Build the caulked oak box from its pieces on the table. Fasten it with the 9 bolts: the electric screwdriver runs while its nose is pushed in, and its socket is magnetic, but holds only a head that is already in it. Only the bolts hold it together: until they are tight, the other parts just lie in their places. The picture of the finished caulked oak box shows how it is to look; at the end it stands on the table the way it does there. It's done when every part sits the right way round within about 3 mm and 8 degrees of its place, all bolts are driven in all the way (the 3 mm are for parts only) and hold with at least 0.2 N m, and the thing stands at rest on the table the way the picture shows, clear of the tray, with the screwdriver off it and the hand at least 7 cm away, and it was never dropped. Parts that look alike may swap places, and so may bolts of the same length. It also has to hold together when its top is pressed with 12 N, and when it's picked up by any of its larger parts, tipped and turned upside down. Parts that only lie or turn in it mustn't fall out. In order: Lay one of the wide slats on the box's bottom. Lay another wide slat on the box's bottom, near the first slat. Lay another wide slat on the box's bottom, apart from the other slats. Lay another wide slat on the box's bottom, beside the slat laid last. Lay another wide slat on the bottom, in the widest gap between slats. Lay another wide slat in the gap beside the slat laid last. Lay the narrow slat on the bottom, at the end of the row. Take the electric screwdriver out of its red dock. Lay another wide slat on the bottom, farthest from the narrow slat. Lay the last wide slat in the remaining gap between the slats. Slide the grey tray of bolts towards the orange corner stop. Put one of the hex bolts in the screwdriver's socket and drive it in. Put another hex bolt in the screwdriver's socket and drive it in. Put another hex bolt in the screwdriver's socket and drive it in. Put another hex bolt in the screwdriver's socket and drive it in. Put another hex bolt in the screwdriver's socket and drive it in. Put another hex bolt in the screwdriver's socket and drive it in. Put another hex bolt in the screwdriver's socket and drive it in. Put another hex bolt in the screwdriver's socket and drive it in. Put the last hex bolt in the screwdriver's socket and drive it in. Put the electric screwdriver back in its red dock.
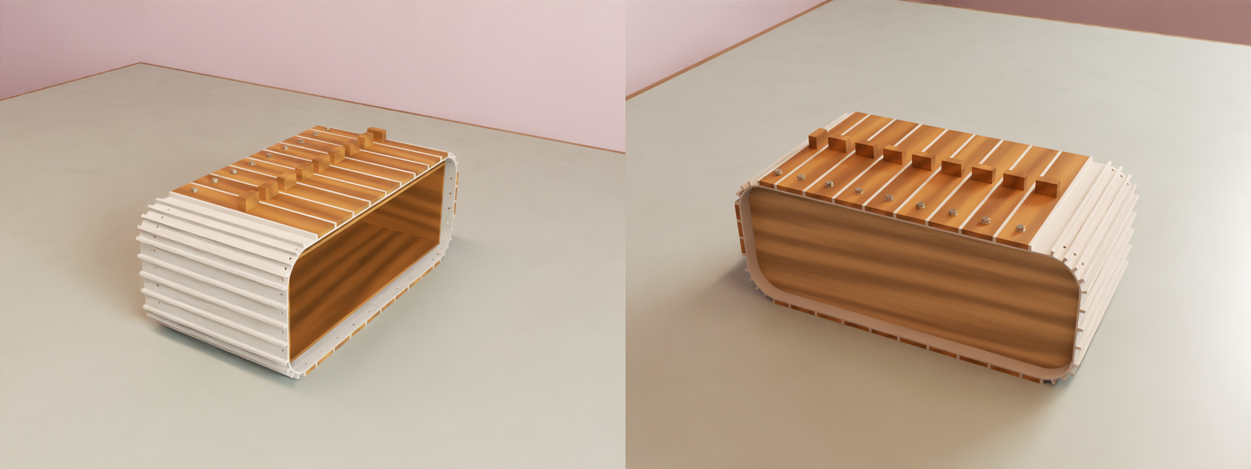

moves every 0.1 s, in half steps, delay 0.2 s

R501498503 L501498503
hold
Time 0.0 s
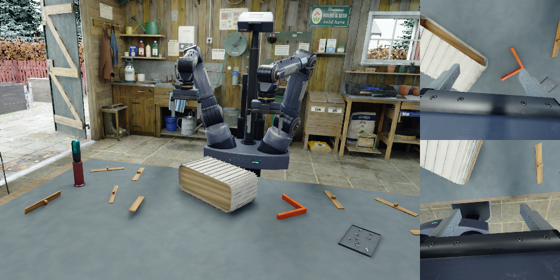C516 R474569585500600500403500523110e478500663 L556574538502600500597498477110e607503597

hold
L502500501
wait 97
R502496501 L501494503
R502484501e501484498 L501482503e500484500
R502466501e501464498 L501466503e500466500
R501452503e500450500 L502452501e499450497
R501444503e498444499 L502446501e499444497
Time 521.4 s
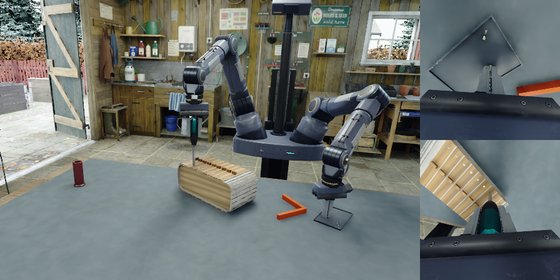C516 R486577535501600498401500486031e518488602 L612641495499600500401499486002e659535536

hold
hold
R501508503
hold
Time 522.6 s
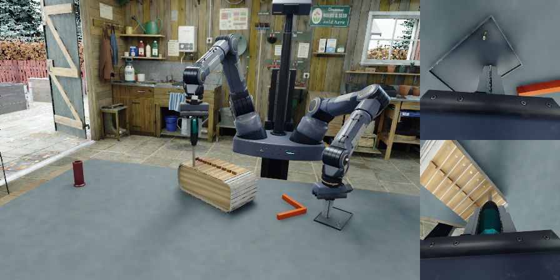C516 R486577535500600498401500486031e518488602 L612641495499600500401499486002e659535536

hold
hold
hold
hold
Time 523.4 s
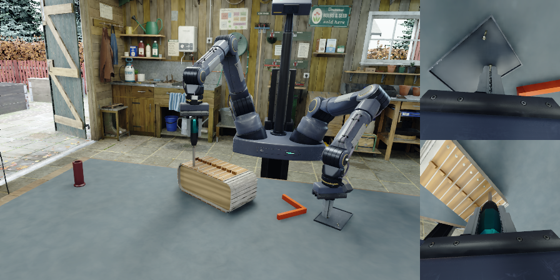C516 R486577535501600498401500486031e518488602 L612641495499600500401499486002e659535536

hold
hold
hold
hold
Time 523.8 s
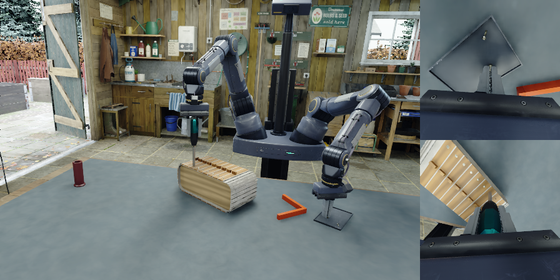C516 R486577535501600498401500486031e518488602 L612641495499600500401499486002e659535536

hold
hold
hold
hold
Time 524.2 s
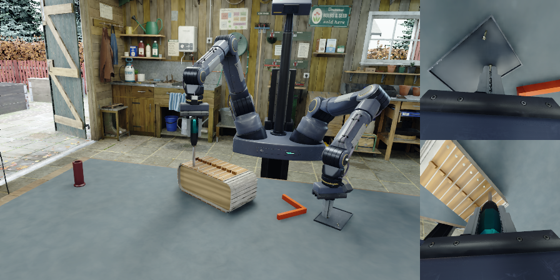C516 R486577535501600498401500486031e518488602 L612641495499600500401499486002e659535536

hold
hold
hold
hold
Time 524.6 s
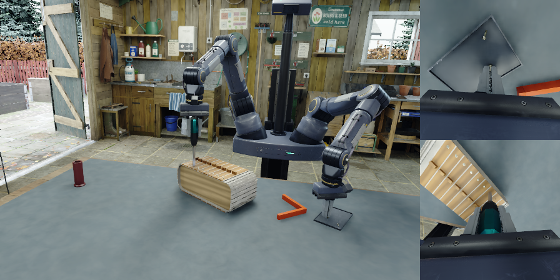C516 R486577535500600498401500486031e518488602 L612641495499600500401499486002e659535536

hold
L499496502
L499492502
L500482500
L500472500e508492506
L492462503500488500500
L483456508500472500500
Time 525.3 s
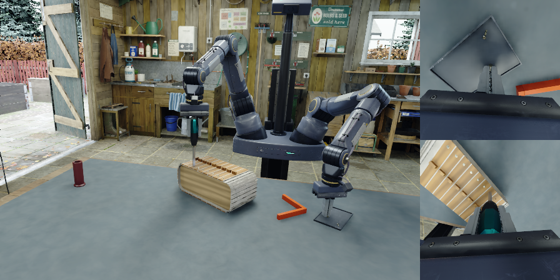C516 R486577535501600498401500486031e518488602 L612639495499600500401499486002e659534537

L473460510500452500500
L473472512500438500500
L471478511500430500500
L473482512500428500500
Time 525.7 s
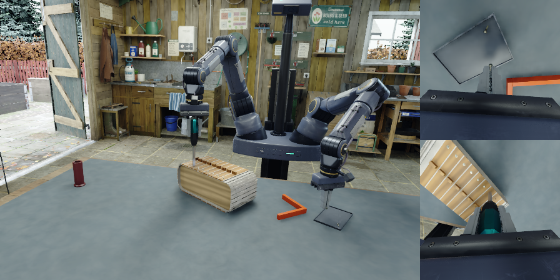C516 R486577535500600498401500486031e518489602 L609631496499600499406499467002e658529539

L471484511500424500500
L473486510500426500500
L476488509501428498500
L475488511501424498500
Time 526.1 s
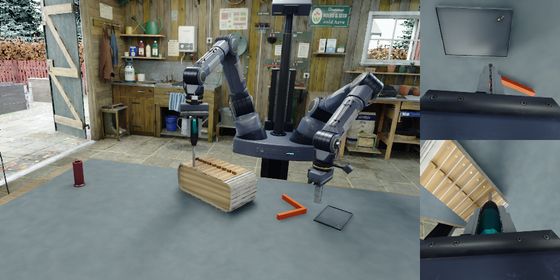C516 R486577535501600498401500486031e518489602 L602627498500600499437499423002e651523540

L477490511500426500500
L477490511498426499500e473488505
L478490510499428497500
L478492510501428498500
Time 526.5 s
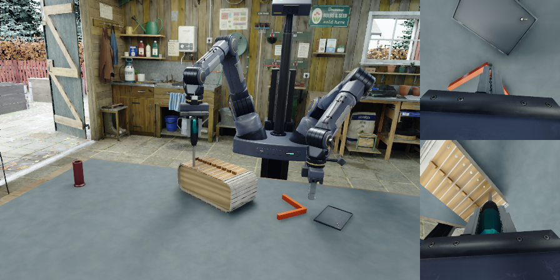C516 R486577535501600498401500486031e518489602 L597625500501600499486499401002e644519542

L477494511502424496500
L479492512502426496500
L479492512503428495500
L479492512504426495500
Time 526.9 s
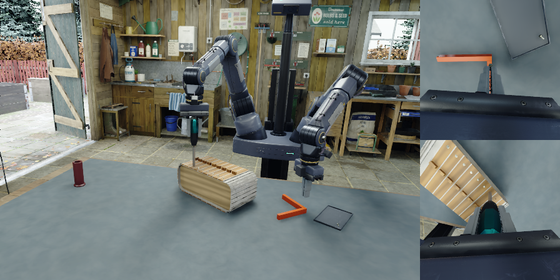C516 R486577535501600498401500486031e518488602 L592623502503600500540499409002e637517543

L478492514507426494500
L479492512509428495500
L476492513511428494500
L478492514515428496500
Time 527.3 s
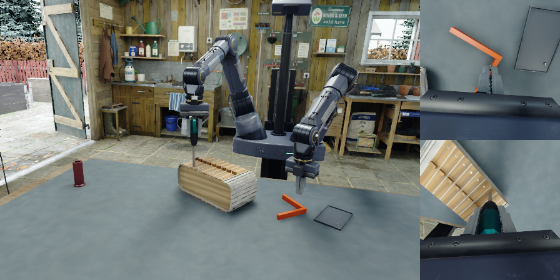C516 R486577535501600498401500486031e518488602 L587622504506600506582499443002e629516545

L475492515517428497500
L475492515520430500500
L473492516523430502500
L474492514526434506500
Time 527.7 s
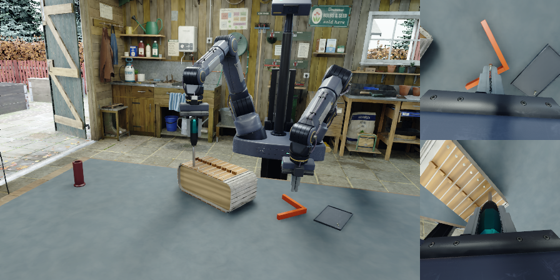C516 R486577535501600498401500486031e518488602 L582621506503598519600498493002e624518545

L472490513528434511500
L467488513530434516500
L468488512530436521500
L467488509529438527500
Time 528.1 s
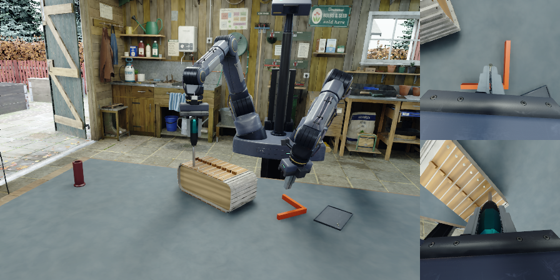C516 R486577535501600498401500486031e518488602 L576619509485593535590498543002e626522542

L466486506529440533500
L466484506527444537500
L464484505524444542500e586524487
L464482501520446547500
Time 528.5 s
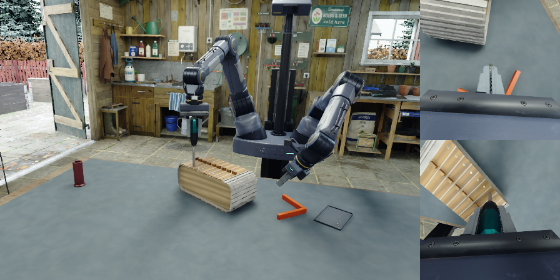C516 R486577535501600498401500486031e518488602 L569616511452578539562499579002e636524540

L465480499514450551500
L468480498511452552500
L472480498508456550500
L479480497504464544500
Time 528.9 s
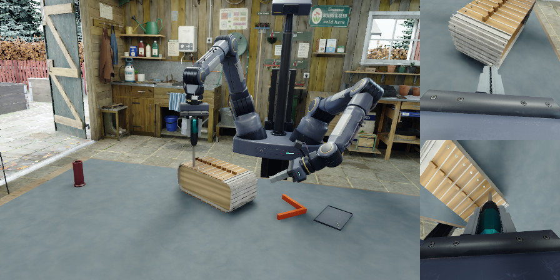C516 R486577535501600498401500486031e518488602 L560613511417550523527499596002e655531537

L480484500501476531500
L480486500499488517500
L484492501
hold
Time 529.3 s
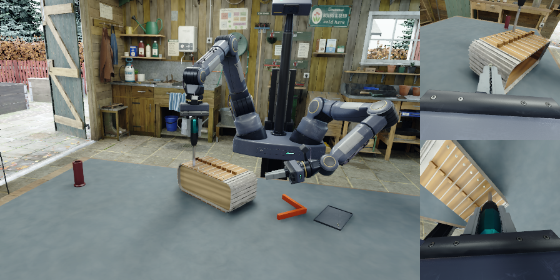C516 R486577535500600498401500486031e518488602 L555609510402521500500499600002e672552537

hold
L501498503
hold
R501504503
R501500503
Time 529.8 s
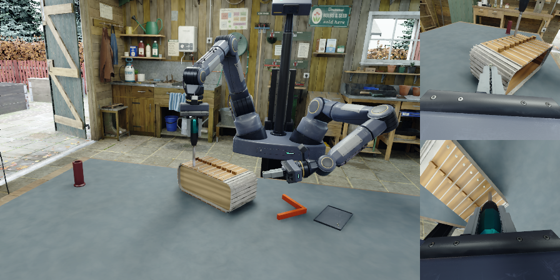C516 R486577535500600498401500486031e518488602 L553608510402519499499499600002e673554537

R501498503
R501498503
R501502503
R499508502
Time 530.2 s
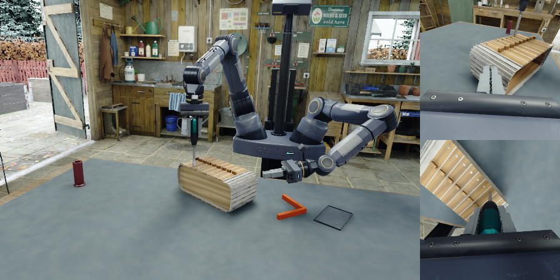C516 R486577535500600498401500486031e518488602 L553608510402519499499499600002e673554537

R499510502
hold
hold
hold
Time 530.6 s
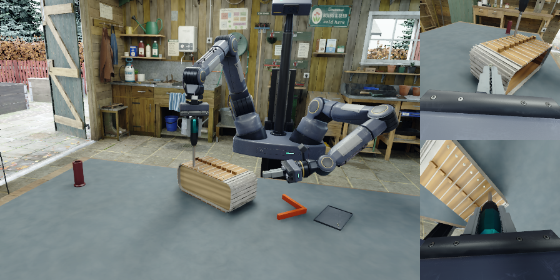C516 R486577535501600498401500485031e518488602 L553608510402519499499499600002e673554537

R501506503
hold
hold
hold
hold
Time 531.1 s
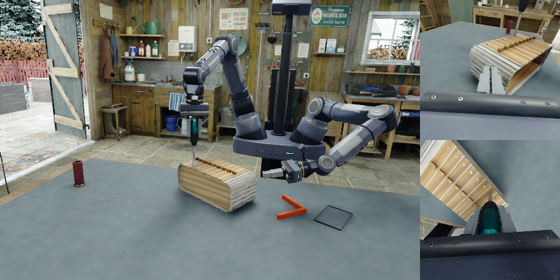C516 R486577535500600498401500486031e518488602 L553608510402519499499499600002e673554537

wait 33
R501502503499500502500
R502496501
R510494498503500508500
R519496493505500518500
R528500491509500524500
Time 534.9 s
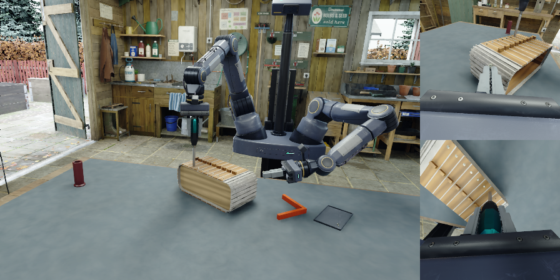C516 R486577535500600498401499486031e518488602 L553608510402519499499499600002e673554537

R533502491510500527500
R536506490511500529500
R536508488511500529500e562510462
R534508489512500527500
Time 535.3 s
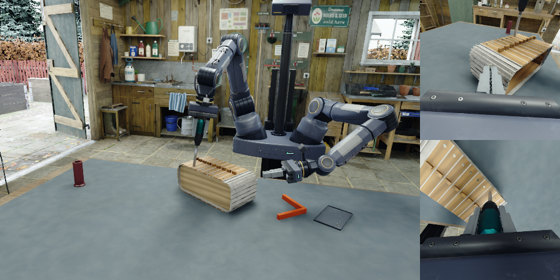C516 R492577533483598505402484485031e526488598 L553608510402519499499499600002e673554537

R531508490510500527500
R522500495507500519500
R512490497503500508500
R518474495
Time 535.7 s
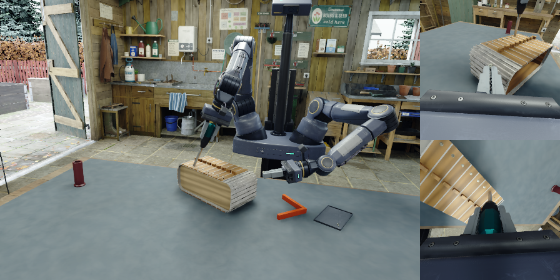C516 R499579530462592513408464483031e539490591 L553608510402519499499499600002e673554537

R536458488500500496500
R561454478496500489500
R580462471492502483500
R588472468492502479500
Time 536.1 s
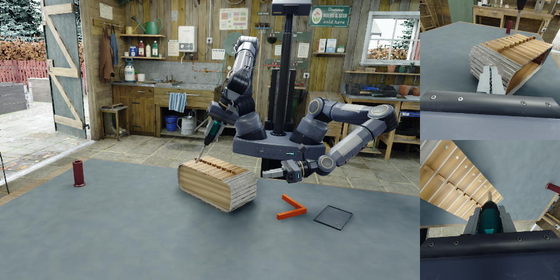C516 R504574528460590514409462483031e542490591 L553608510402519499499499600002e673554537

R592478463490500473500
R589482464490500473500
R592482463488500473500
R594484464489500475500
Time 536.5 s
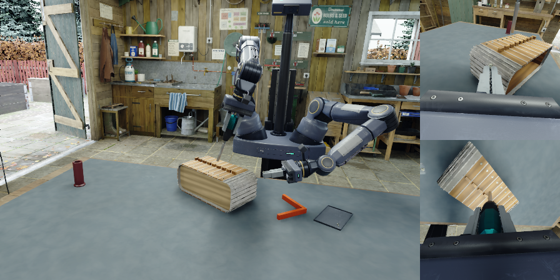C516 R522568521474596509404476485030e543489592 L553608510402519499499499600002e673554537

R594486464489500477500
R588490468490498480500
R575498471492498485500
R550506482495498491500
